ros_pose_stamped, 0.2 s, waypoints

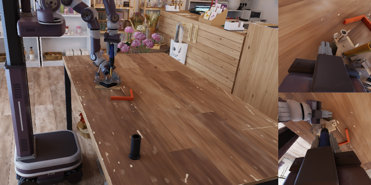R 419 -153 975, 1 2 -100, 87 -49 0, 34. L 474 -129 784, 55 -60 -57, -74 -67 0, 3. Base. Camera -26 -1707 1426, 35 84 -40, 93 -36 7
right_pose: {position: {x: 0.4193, y: -0.1525, z: 0.9748}, orientation: {x: -0.865, y: -0.502, z: -0.007, w: 0.006}}
right_gripper: {position: 0.0341}
left_pose: {position: {x: 0.4740, y: -0.1289, z: 0.7841}, orientation: {x: 0.812, y: -0.358, z: 0.422, w: 0.186}}
left_gripper: {position: 0.0032}
base: {forward: 0.0000, left: 0.0000, turn_left: 0.000}

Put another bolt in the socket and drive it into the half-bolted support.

right_pose: {position: {x: 0.4190, y: -0.1530, z: 0.9720}, orientation: {x: -0.864, y: -0.503, z: -0.010, w: 0.006}}
right_gripper: {position: 0.0240}
left_pose: {position: {x: 0.4738, y: -0.1286, z: 0.7822}, orientation: {x: 0.813, y: -0.359, z: 0.420, w: 0.185}}
left_gripper: {position: 0.0066}
base: {forward: 0.0000, left: 0.0002, turn_left: 0.000}
